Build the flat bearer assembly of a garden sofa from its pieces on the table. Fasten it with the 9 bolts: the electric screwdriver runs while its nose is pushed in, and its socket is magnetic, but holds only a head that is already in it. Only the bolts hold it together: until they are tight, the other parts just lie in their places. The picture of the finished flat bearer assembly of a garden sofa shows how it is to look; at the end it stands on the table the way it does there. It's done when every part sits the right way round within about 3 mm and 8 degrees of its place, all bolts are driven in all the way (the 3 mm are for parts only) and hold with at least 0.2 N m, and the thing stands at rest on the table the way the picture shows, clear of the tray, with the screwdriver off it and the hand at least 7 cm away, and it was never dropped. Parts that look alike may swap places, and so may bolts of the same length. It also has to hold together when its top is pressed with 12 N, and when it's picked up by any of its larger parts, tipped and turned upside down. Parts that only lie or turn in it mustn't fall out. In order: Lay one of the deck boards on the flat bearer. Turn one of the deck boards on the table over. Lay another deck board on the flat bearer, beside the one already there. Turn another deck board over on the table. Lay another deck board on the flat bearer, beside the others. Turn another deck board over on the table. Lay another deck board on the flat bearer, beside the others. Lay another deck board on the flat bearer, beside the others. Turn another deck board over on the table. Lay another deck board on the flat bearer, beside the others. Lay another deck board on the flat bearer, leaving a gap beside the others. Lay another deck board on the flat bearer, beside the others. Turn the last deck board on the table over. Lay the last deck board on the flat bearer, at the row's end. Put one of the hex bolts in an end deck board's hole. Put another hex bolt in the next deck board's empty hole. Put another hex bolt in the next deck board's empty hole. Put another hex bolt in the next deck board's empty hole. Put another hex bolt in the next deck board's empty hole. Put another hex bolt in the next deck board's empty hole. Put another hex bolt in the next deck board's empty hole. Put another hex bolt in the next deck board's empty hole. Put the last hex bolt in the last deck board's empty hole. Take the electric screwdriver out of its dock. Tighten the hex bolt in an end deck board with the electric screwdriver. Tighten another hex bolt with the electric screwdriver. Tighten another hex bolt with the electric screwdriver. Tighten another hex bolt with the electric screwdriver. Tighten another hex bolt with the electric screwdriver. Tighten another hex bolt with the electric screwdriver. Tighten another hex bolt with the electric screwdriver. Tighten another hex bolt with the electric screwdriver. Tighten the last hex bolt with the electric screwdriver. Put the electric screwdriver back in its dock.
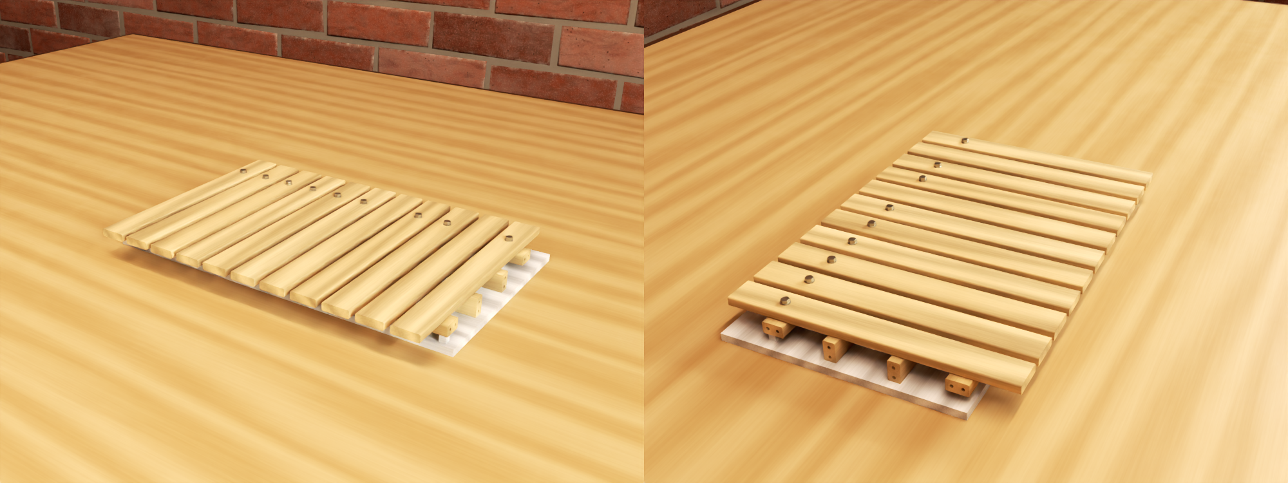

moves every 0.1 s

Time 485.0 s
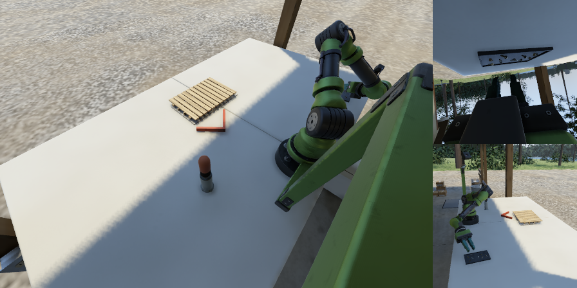C554 R680621437523550584404500527025e601553403

R510512492e502526508
R505506496
R502502499500501500500
hold
hold
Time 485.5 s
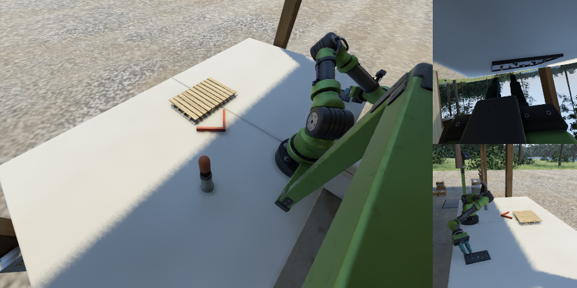C554 R683624435525550583404499529025e602560405

hold
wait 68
R500500500500500499496
R500502500500499499500e500505501
R500504500500497500489e503511502
R500507500500495500500e507515502
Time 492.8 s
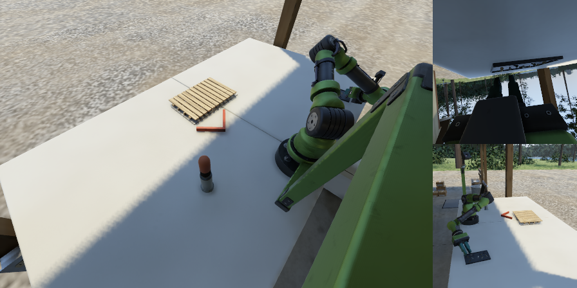C554 R683625435523550584403500526014e602562405

R500510499500493500494e510518501
R500511499500493500500e510518501
R499510499500495500500e506516501
R499507500e501514502
R500504500e498512502
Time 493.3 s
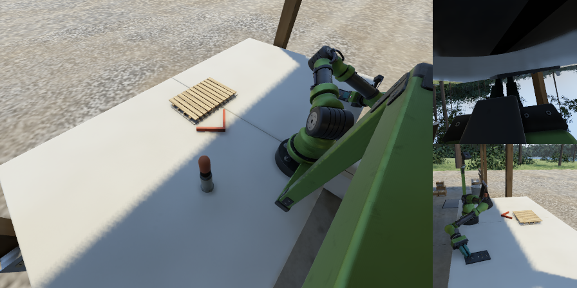C554 R683630434516550585402500518012e606571406

R500503501
hold
R499503500
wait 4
R499505500
hold
